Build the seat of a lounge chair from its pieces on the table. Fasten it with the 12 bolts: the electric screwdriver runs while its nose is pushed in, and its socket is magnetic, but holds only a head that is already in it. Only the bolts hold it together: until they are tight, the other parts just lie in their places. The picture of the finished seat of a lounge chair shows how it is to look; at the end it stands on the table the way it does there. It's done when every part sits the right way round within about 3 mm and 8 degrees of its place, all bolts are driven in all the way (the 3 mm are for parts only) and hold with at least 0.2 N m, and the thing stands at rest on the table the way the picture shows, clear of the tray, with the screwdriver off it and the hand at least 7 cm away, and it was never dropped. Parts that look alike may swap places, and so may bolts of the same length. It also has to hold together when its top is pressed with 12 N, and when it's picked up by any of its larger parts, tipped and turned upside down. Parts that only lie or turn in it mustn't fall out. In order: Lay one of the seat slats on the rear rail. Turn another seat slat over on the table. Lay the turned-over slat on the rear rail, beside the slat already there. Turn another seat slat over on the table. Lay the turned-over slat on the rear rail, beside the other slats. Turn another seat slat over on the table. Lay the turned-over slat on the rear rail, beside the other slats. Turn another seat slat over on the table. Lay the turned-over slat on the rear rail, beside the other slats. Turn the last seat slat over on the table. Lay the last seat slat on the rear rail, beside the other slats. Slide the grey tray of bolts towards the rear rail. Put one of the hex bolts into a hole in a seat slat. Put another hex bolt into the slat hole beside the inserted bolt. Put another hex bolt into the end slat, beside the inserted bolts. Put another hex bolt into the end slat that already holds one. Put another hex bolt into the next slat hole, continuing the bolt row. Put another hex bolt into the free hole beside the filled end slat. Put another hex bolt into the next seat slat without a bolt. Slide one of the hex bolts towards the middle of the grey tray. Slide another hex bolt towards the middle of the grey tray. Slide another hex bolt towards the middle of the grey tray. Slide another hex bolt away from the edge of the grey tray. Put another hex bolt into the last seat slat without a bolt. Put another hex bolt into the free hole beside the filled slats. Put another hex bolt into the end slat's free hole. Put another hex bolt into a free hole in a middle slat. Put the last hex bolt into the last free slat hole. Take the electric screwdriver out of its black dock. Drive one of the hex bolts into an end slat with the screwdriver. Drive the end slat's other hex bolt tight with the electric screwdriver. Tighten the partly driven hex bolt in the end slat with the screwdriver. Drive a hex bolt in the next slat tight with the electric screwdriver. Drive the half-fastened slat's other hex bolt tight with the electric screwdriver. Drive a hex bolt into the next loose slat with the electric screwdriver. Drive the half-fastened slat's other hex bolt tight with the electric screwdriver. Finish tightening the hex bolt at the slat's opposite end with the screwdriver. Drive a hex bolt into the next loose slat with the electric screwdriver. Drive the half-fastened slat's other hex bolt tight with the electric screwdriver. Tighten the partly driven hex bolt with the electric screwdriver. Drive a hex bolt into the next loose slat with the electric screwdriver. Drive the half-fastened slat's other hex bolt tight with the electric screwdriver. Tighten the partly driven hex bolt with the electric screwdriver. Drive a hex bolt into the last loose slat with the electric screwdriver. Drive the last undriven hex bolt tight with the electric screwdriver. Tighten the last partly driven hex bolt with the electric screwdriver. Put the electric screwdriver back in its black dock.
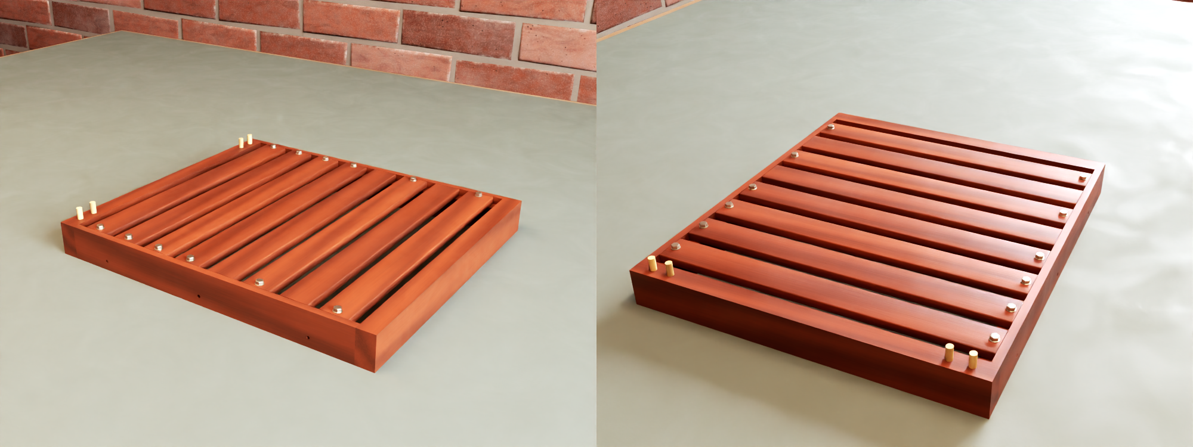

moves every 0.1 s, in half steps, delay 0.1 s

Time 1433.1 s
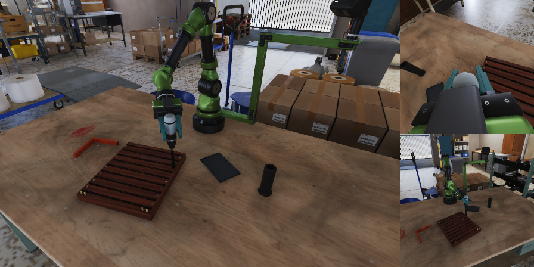C533 R478597393520558421403500476041e504515486

hold
R498504499
hold
hold
hold
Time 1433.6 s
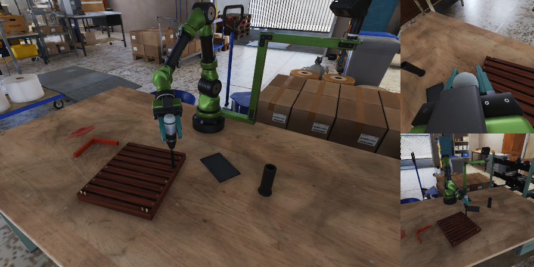C533 R478597392520558421403500476041e503515486

hold
hold
hold
hold
hold
